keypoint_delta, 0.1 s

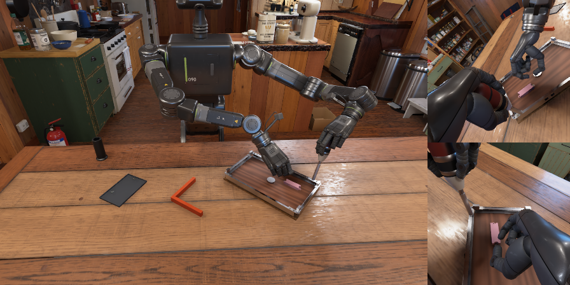R 266 600 731, 38 91 17, 41 0 -91, 4, tips 17 33 106, 18 61 108, 6 43 74, -10 40 66, -21 39 59. L 393 505 732, -22 97 -13, 73 25 63, 27, tips 14 -25 124, 24 -65 125, 8 -69 125, -10 -43 56, -22 -41 51. Base. Camera 658, 0 54 84, 100 0 0

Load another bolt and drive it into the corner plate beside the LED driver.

R500500500t500500500i499500500m500500500r500500500l500500500 L514504513474492477498495497t500470490i497513496m499516494r500500500l500500500 B500500500
